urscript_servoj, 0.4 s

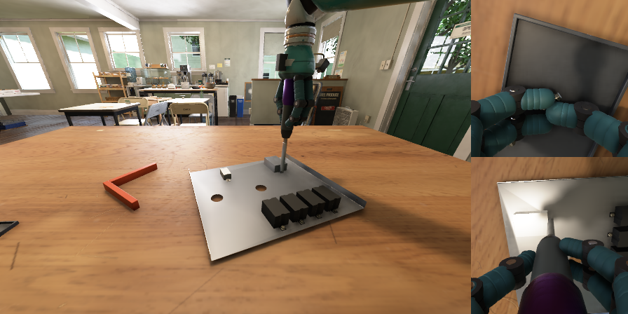R joints 100 42 -64 68 -94 95 26, 605 -128 155, -1 1 -100, -94 -35 0, 19, tips 0 -19 145, 12 17 146, -12 19 147. L joints 102 98 -119 110 -88 48 -137, 382 455 3, 0 -1 -100, -97 -26 1, 0, tips 0 6 129, 12 -4 130, -12 -5 130. Torso joints 428. Base. Head 0 24. Camera 195 0 236, 91 0 -41, 0 -100 0
servoj([1.7515, 0.7407, -1.1103, 1.1812, -1.6446, 1.6637, 0.4462]) # right
rq_move(216) # right
set_thumb([0.000, -0.019, 0.145]) # right
set_index([0.012, 0.017, 0.146]) # right
set_middle([-0.012, 0.019, 0.147]) # right
servoj([1.7810, 1.7188, -2.0703, 1.9124, -1.5284, 0.8331, -2.3854]) # left
rq_move(255) # left
set_thumb([0.000, 0.006, 0.129]) # left
set_index([0.012, -0.004, 0.130]) # left
set_middle([-0.012, -0.005, 0.130]) # left
set_torso([0.428])
set_base([0.000, 0.000, 0.0000])
set_head([-0.0002, 0.4204])

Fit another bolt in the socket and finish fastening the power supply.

servoj([1.7522, 0.7417, -1.1094, 1.1827, -1.6438, 1.6646, 0.4469]) # right
rq_move(246) # right
set_thumb([0.000, 0.012, 0.129]) # right
set_index([0.012, -0.005, 0.136]) # right
set_middle([-0.012, -0.009, 0.134]) # right
servoj([1.7940, 1.7378, -2.0600, 1.9209, -1.5203, 0.8577, -2.3961]) # left
set_thumb([0.000, 0.003, 0.127]) # left
set_index([0.012, -0.002, 0.129]) # left
set_middle([-0.012, -0.003, 0.129]) # left
set_head([-0.0002, 0.4219])
